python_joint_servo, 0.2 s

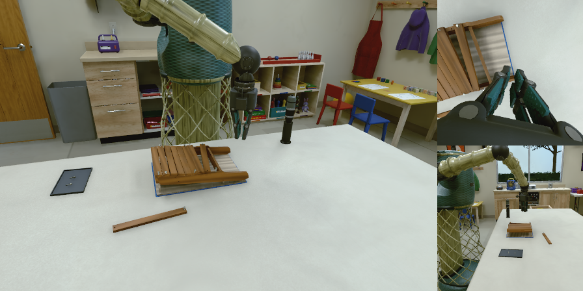R joints 104 7 58 99 102 59 102, 654 150 162, -1 0 -100, 31 95 0, 12. Torso joints 738. Base. Camera 1463 5 517, -89 8 -45, 8 100 2
arm.servo_j([1.823, 0.129, 1.009, 1.728, 1.777, 1.023, 1.784])
arm.gripper.move(0.012)
torso.move(0.738)
base.move(0.000, 0.000, 0.000)

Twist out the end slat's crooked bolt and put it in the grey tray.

arm.servo_j([1.821, 0.146, 0.977, 1.708, 1.779, 1.000, 2.036])
torso.move(0.742)
